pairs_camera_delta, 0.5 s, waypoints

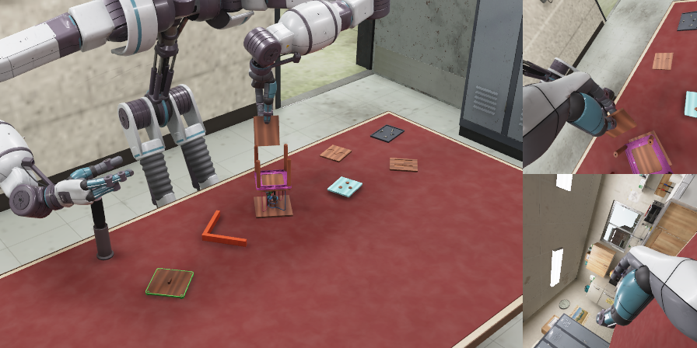R -340 -14 1655, 85 -46 25, 42 31 -85, 53, tips 21 8 153, 22 108 155, 8 54 93. L 15 -175 2098, 4 97 25, 15 24 -96, 0, tips 22 -48 153, 34 -69 155, 9 -69 154. Base. Camera 1180, -2 -86 -51

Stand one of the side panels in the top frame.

R: position x=-17 y=+29 z=+7 rotation rx=-0.1 ry=-0.3 rz=-0.2 grip=+1 thumb thumb_x=+0 thumb_y=+0 thumb_z=+0 index index_x=+0 index_y=+0 index_z=+0 middle middle_x=+0 middle_y=+0 middle_z=+0 | L: position x=+9 y=+46 z=+6 rotation rx=+0.7 ry=+4.7 rz=+0.8 thumb thumb_x=+3 thumb_y=-24 thumb_z=-9 index index_x=-3 index_y=+11 index_z=-5 middle middle_x=-1 middle_y=+10 middle_z=-5 | base forward=+0 left=+0 turn_left=+0.0
